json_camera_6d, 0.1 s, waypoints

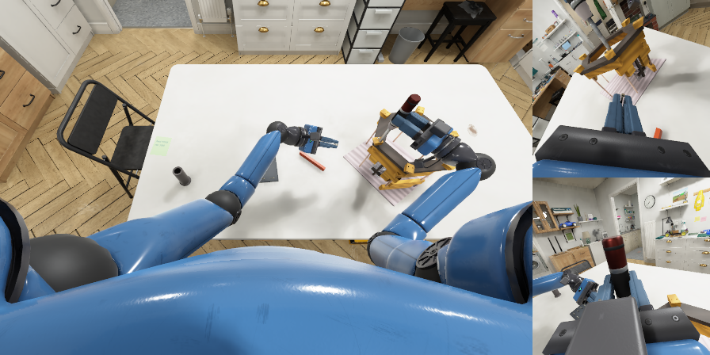R 401 -179 635, -66 -68 32, 75 -59 29, 29. L 247 -125 792, 94 11 33, -21 94 27, 7. Base. Head 0 64. Camera 826, 0 -44 -90
{"right": {"position": [0.401, -0.179, 0.635], "rotation": [0.009, -0.432, -0.902, 0.750, -0.594, 0.292], "gripper": 0.029}, "left": {"position": [0.247, -0.125, 0.792], "rotation": [0.276, 0.320, -0.907, -0.208, 0.941, 0.268], "gripper": 0.007}, "base": [0.000, 0.000, 0.000], "head": [0.001, 1.119]}

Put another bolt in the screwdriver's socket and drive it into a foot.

{"right": {"position": [0.402, -0.178, 0.638], "rotation": [0.009, -0.436, -0.900, 0.758, -0.584, 0.290], "gripper": 0.000}, "left": {"position": [0.268, -0.130, 0.782], "rotation": [0.257, 0.056, -0.965, -0.049, 0.998, 0.045], "gripper": 0.007}, "base": [0.000, 0.000, 0.000], "head": [0.004, 1.119]}
